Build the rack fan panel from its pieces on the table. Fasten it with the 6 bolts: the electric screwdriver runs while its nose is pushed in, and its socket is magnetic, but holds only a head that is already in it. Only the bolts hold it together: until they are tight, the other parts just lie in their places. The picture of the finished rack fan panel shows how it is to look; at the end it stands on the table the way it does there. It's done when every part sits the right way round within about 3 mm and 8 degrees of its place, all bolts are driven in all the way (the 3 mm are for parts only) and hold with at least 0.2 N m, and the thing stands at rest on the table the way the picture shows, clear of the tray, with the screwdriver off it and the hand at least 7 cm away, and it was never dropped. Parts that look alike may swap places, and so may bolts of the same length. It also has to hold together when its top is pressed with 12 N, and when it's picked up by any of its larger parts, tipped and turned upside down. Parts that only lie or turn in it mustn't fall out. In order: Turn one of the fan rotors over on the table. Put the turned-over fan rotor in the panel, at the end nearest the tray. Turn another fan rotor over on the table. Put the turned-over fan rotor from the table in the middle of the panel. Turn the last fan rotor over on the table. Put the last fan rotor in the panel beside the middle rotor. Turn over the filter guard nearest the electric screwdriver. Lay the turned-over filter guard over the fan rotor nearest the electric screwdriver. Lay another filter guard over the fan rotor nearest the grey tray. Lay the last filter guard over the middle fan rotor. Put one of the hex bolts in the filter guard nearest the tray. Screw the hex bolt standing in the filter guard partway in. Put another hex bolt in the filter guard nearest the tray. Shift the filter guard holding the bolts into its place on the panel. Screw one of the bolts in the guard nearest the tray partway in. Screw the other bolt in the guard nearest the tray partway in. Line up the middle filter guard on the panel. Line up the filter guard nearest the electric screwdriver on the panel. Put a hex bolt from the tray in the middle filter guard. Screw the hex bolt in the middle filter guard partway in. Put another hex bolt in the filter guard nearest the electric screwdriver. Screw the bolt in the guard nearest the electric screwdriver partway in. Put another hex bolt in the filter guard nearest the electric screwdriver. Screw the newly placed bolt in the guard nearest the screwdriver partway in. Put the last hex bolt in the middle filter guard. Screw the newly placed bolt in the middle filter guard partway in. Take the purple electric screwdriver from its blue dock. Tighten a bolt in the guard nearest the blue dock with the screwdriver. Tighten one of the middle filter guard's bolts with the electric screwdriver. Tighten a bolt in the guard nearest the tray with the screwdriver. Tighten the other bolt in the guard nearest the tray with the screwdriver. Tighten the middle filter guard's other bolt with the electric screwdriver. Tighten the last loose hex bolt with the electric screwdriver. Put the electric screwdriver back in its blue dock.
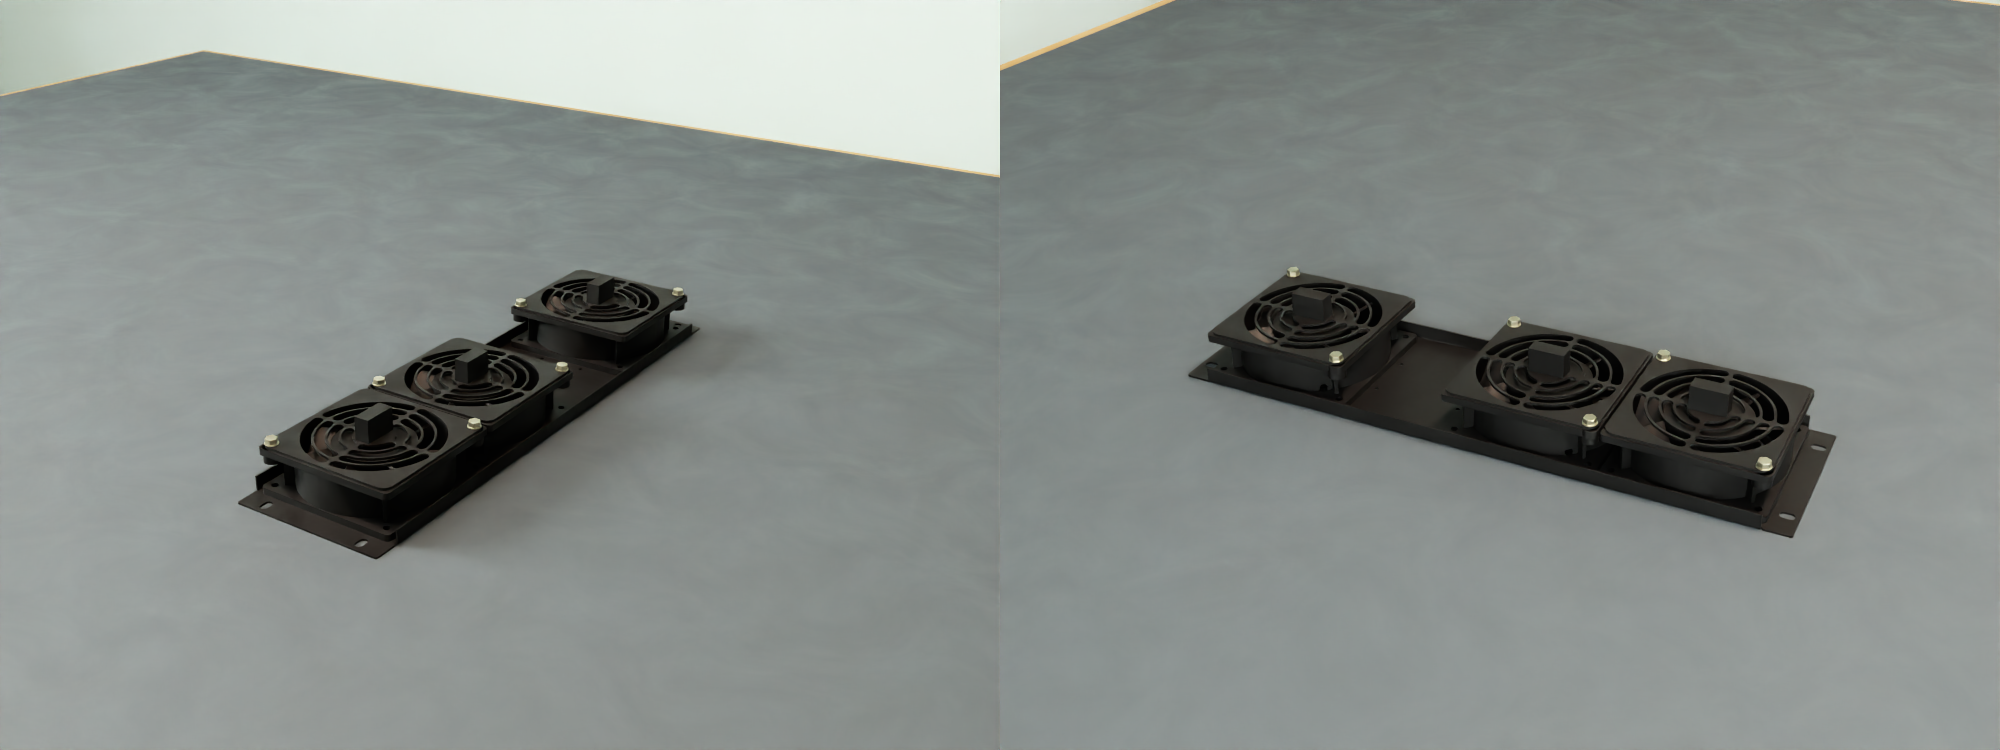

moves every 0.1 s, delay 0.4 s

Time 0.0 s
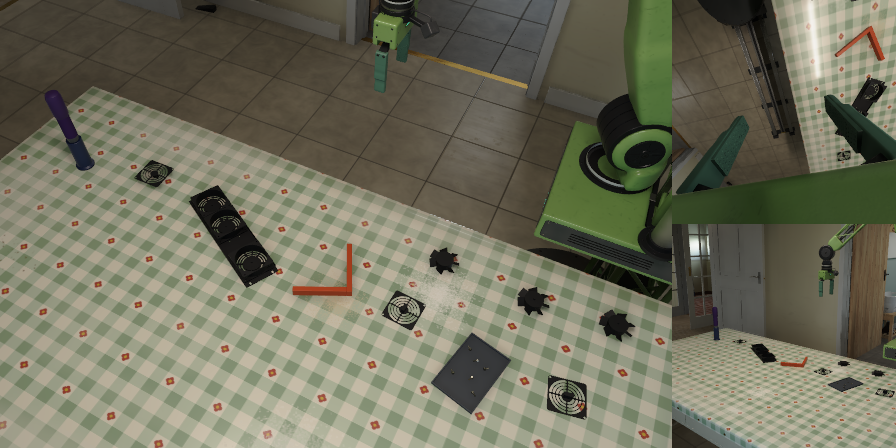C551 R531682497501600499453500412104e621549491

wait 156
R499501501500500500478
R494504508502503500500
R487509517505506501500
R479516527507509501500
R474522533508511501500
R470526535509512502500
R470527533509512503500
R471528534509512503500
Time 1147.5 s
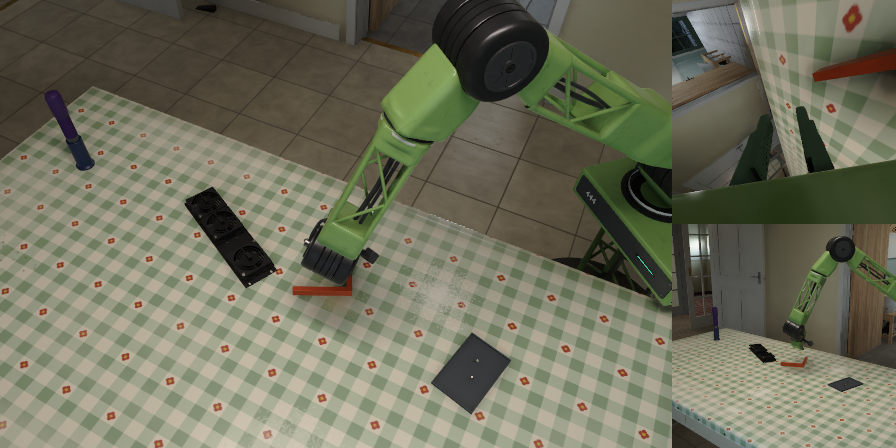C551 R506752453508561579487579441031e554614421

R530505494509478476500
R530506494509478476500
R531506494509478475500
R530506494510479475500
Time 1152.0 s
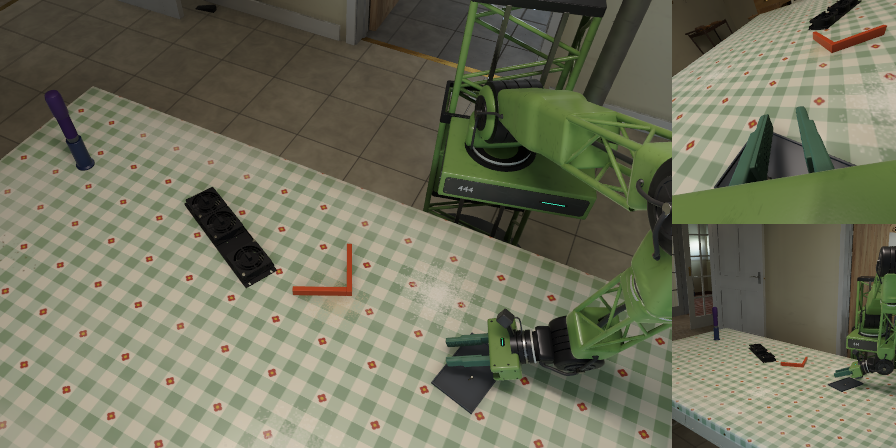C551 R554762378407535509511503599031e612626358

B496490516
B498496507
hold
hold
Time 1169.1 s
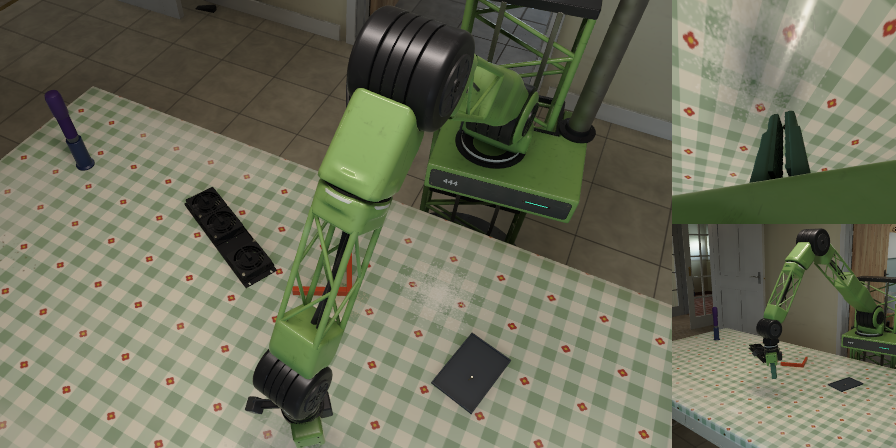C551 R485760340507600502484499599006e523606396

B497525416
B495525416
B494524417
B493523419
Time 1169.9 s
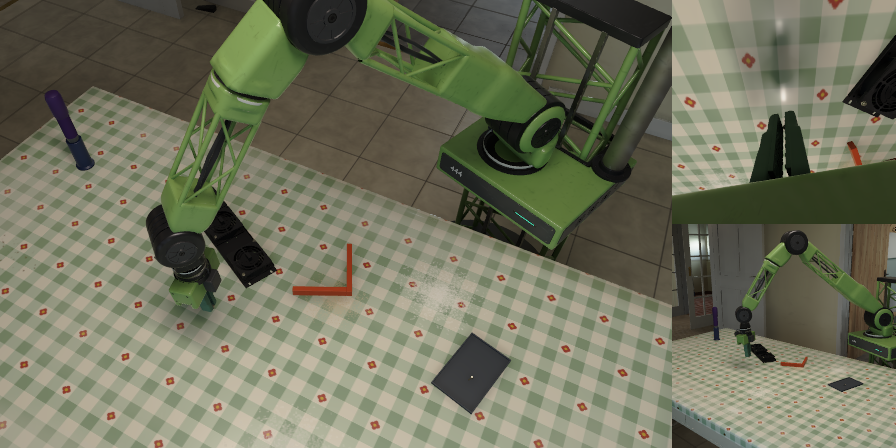C551 R432760407508600498532499595006e492606438

B491514439
B491512445
B492510451
B493508458
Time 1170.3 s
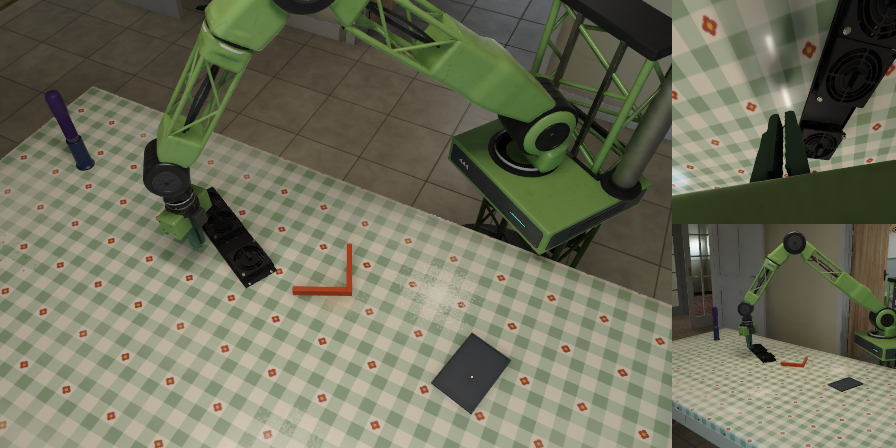C551 R422760447507600497552499585006e487606464

B494506466
B495505474
B497503482
B498502491
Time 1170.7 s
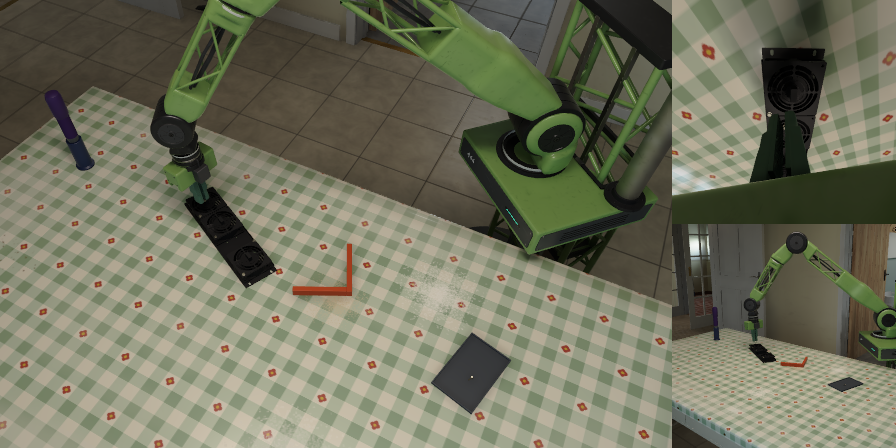C551 R420760478506600496565499576006e488606486

hold
hold
hold
hold
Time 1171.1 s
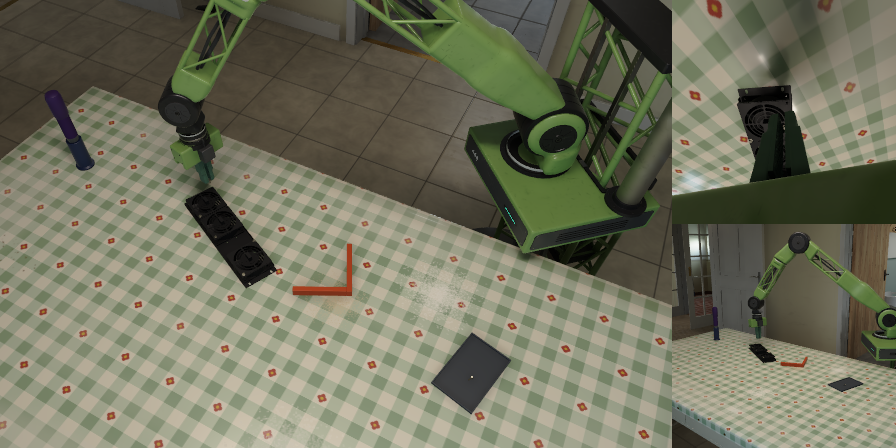C551 R421760492506600495570499571006e489606497

hold
hold
hold
hold
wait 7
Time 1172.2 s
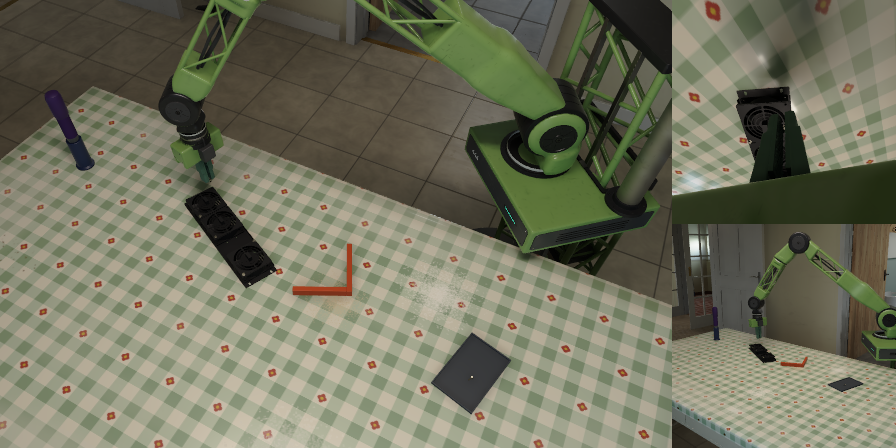C551 R421760492506600495570499571006e489606497

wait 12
R500501501
R498507503
R497512505
R497513505
R499511504
R499510502
R499508500
hold
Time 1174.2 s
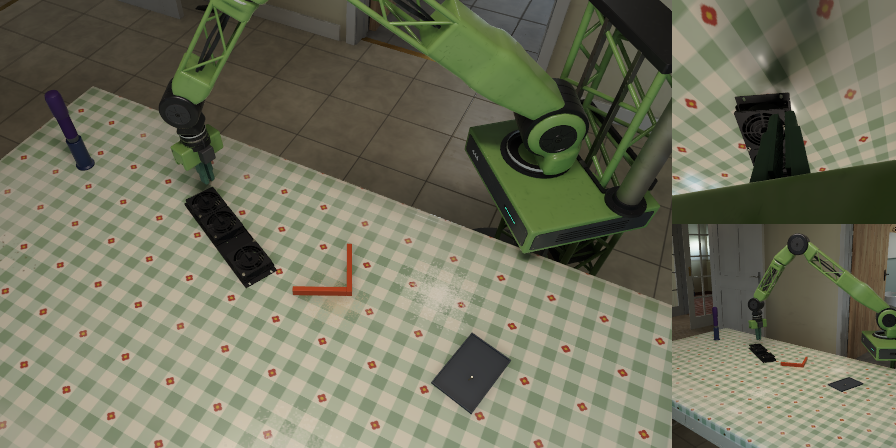C551 R420763494506600495570499571006e488608498

hold
hold
hold
hold
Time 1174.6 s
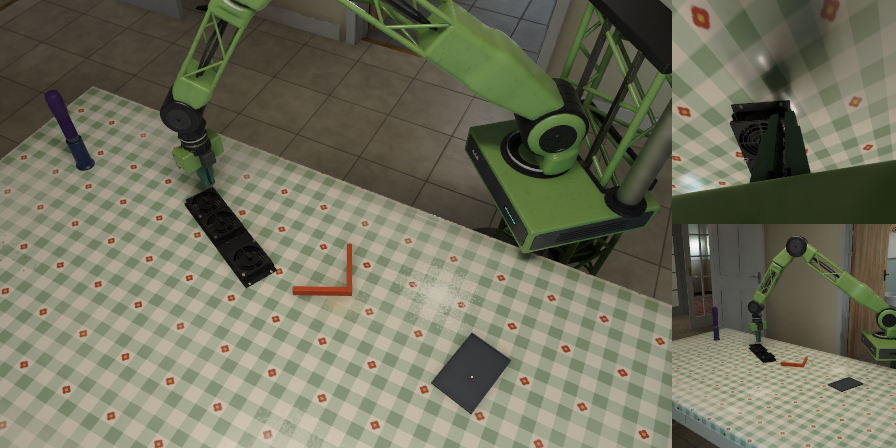C551 R420767494506600495570499571006e486611498

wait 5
R501500501
R501501501
hold
R500502500
hold
R500502500
hold
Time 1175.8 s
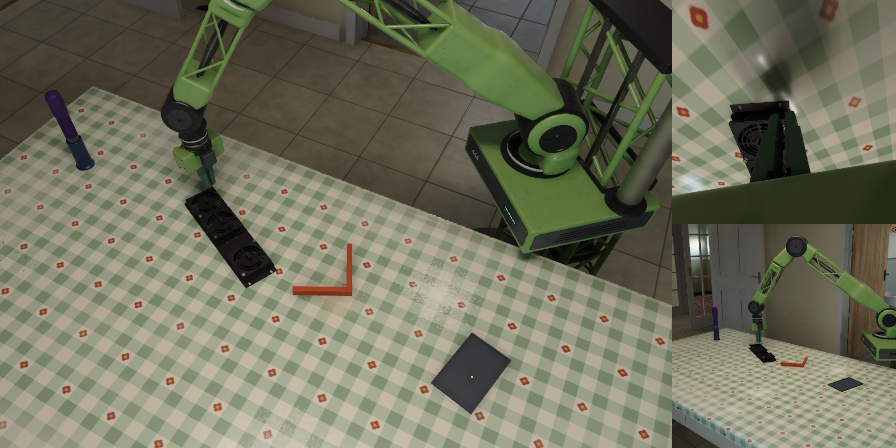C551 R420767495506600495570499571006e486611499

hold
hold
hold
hold
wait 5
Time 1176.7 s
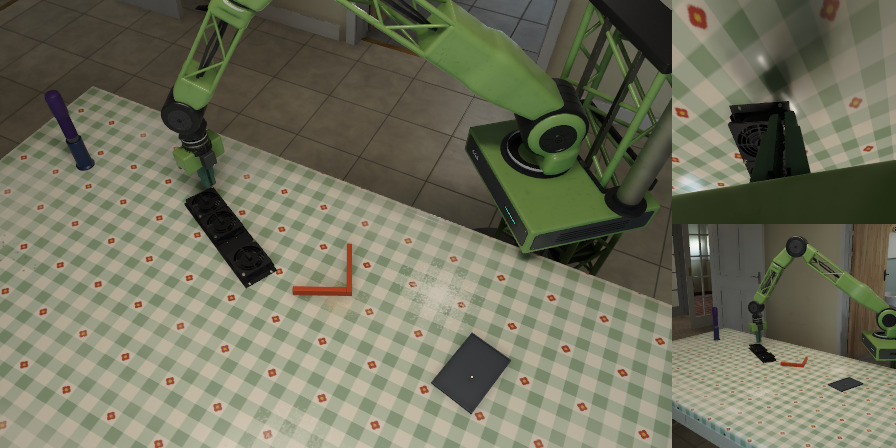C551 R420767495506600495570499571006e485612499

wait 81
R500500500
R500499500
hold
R500499499
hold
hold
hold
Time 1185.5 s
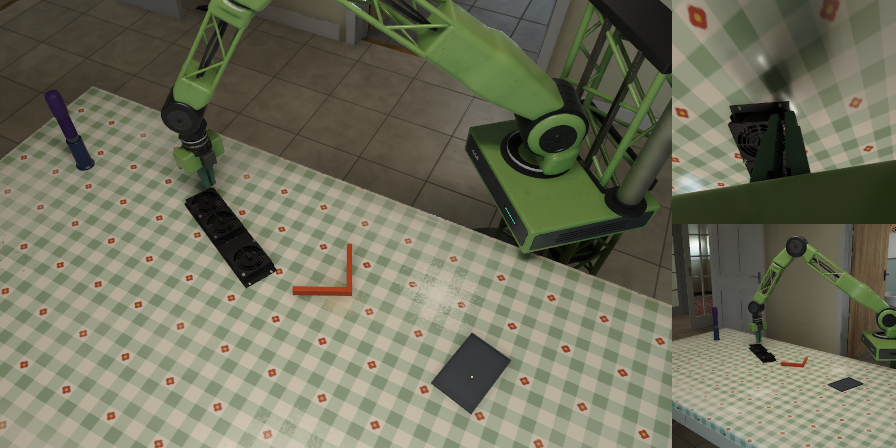C551 R420767495506600495570499571006e485611499

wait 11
R500501500
hold
R500502500
hold
R500502500
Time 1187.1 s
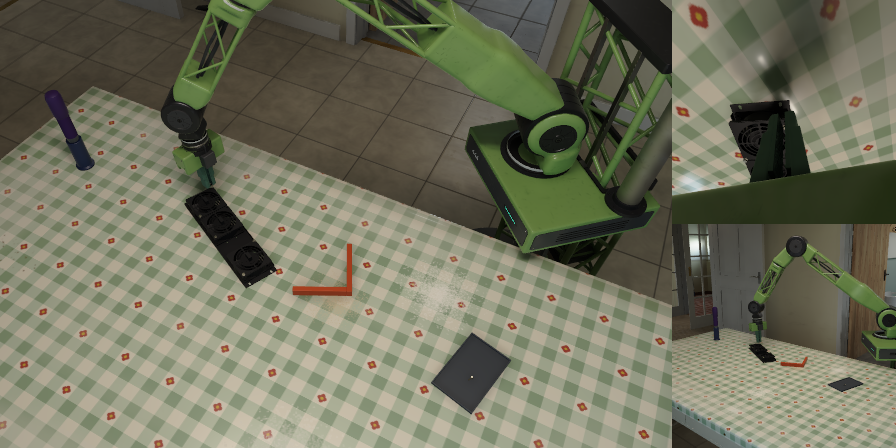C551 R420767494506600495570499571006e485611498

hold
hold
hold
hold
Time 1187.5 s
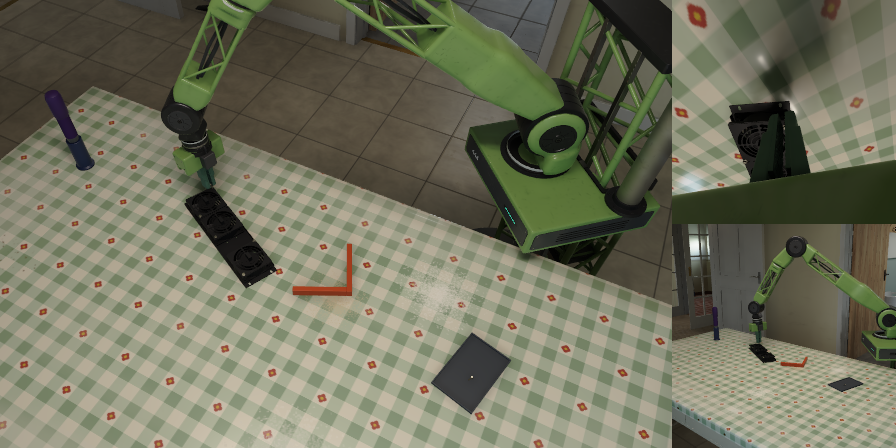C551 R420768494506600495570499571006e485612498

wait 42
R501500500
hold
R501502500
R500503500
R500503500
hold
hold
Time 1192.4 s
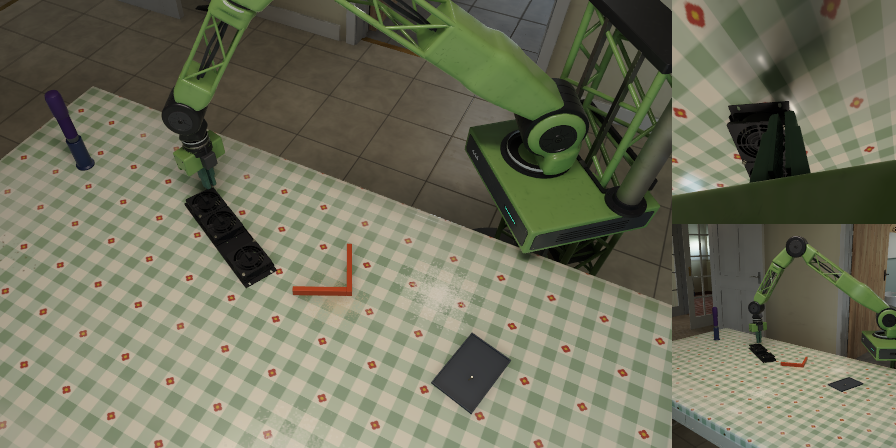C551 R420768494506600495570499571006e485612498

hold
hold
hold
hold
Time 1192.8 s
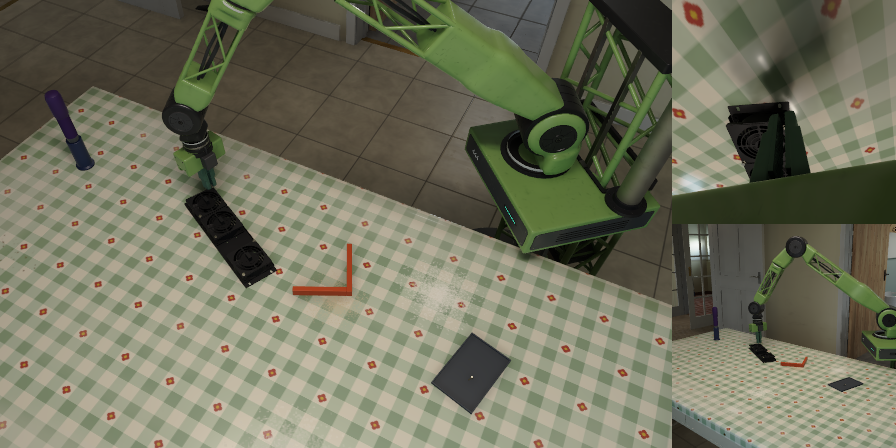C551 R421768494506600495570499571006e485612498

hold
hold
R499502501
hold
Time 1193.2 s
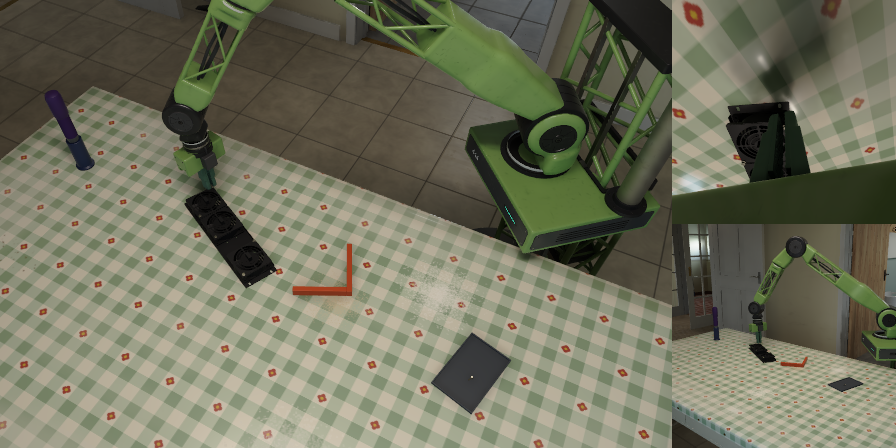C551 R421768494506600495570499571006e485612498

hold
R499502500
hold
R499502499
hold
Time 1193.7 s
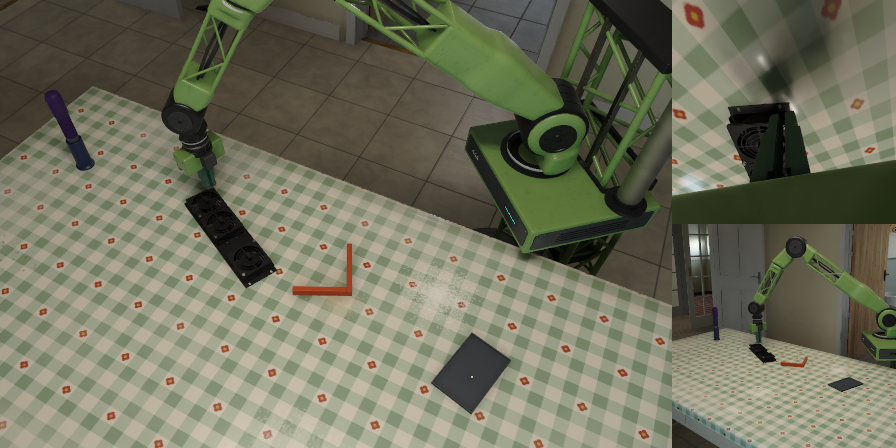C551 R420768495506600495570499571006e485612499

R500502499
R501502499
hold
R501501500
hold
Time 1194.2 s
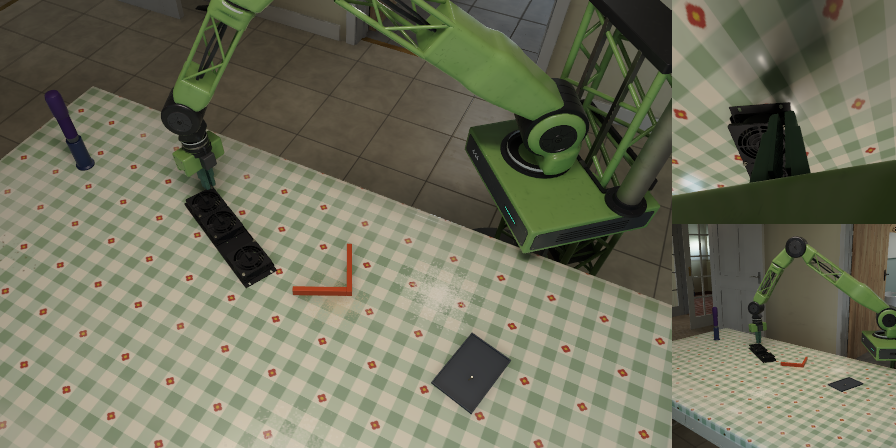C551 R420768494506600495570499571006e485612498

R500501501
hold
R500502500
hold
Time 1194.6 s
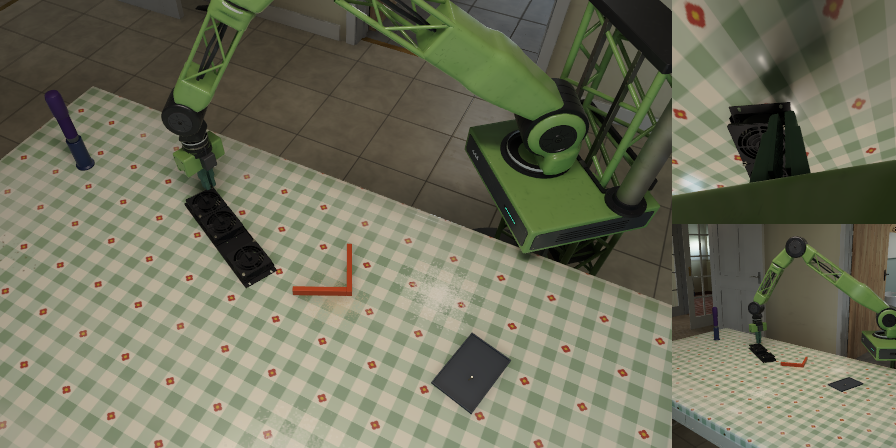C551 R420768494506600495570499571006e485612498

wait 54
R499502501501500501500
R499502501503500504500
R499501500505498506500
R499502500504491504500
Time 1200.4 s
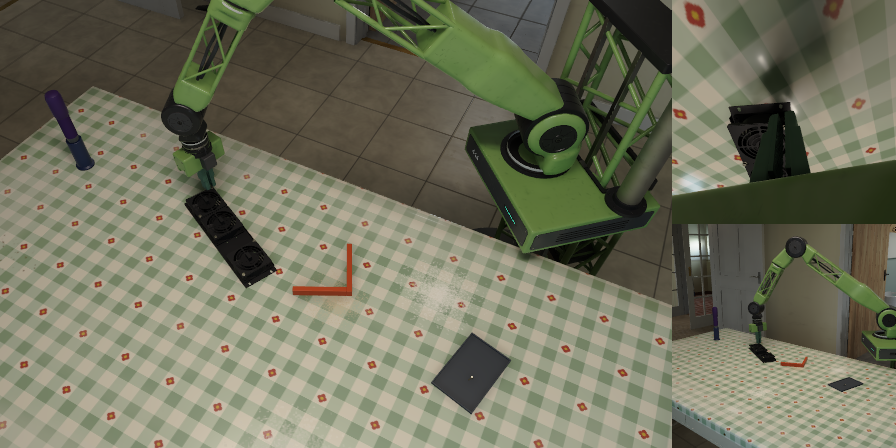C551 R420768494506600495570499571006e485612498

R499502499501482501500
R499502499500473500500
R499502499500469501500
R499502499500473500500
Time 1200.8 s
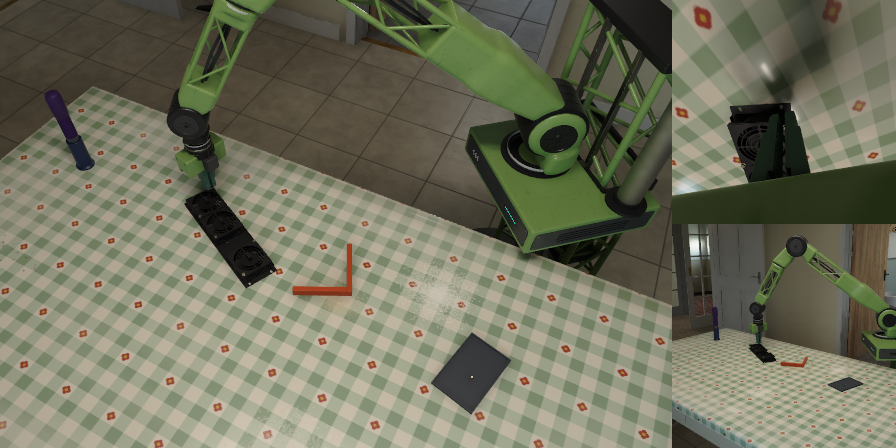C551 R420768494501600500568499573006e486611497

R500502500500484500500
R500502501500504500500
R500503502500522500500
R501503503500533500500
